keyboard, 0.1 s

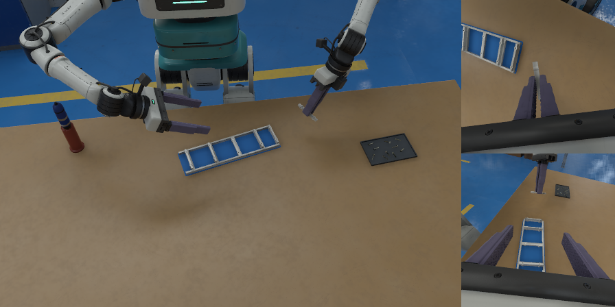R -133 969 903, 83 50 23, 27 0 -96, 96. L 192 1066 1003, -39 92 -10, 65 35 67, 8. Base. Camera 1920, -4 78 62, 100 5 0

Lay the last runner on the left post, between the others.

L> a21 r5 s7 k1 e2 j2 x8
